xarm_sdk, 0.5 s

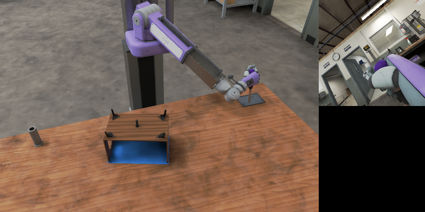R 462 500 208, -86 50 1, 46 79 41, 0, tips 36 65 102, 19 31 74, 5 29 74, -8 26 69, -20 27 68. Base. Camera 1567 -364 1031, -74 20 -64, 29 96 -3
arm.set_servo_cartesian([461.8, 499.5, 208.5, 89.1, -65.5, -119.4])
arm.set_gripper_position(0)
arm.move_thumb(36.2, 65.2, 101.9)
arm.move_index(19.4, 31.5, 73.6)
arm.move_middle(5.1, 28.7, 74.0)
arm.move_ring(-8.3, 25.8, 69.1)
arm.move_little(-20.0, 27.3, 68.4)
base.move(0.0, 0.0, 0.0)

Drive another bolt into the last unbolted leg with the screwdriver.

arm.set_servo_cartesian([434.5, 535.8, 183.1, 106.8, -54.1, -149.8])
arm.move_thumb(34.1, 69.1, 99.8)
arm.move_index(20.5, 30.5, 67.4)
arm.move_middle(6.1, 29.7, 73.0)
arm.move_ring(-8.6, 28.7, 53.1)
arm.move_little(-18.0, 27.3, 53.4)
